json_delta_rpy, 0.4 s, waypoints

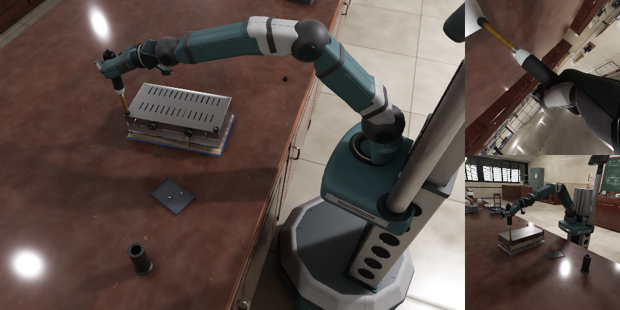R 822 285 270, 95 -25 -19, 22 96 -17, 0, tips 36 65 102, 20 35 71, 5 36 71. Base. Camera 13 847 944, 34 -53 -78, -84 -53 -1

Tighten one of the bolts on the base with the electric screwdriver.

{"arm": {"position": {"x": 1.3, "y": -1.3, "z": -5.4}, "rotation": {"roll": -0.2, "pitch": -0.6, "yaw": 0.4}, "thumb": {"thumb_x": -1.6, "thumb_y": 8.4, "thumb_z": -4.5}, "index": {"index_x": 1.1, "index_y": 11.0, "index_z": -16.0}, "middle": {"middle_x": 0.1, "middle_y": 9.1, "middle_z": -21.1}}, "base": {"forward": -0.1, "left": 0.0, "turn_left": 0.0}}
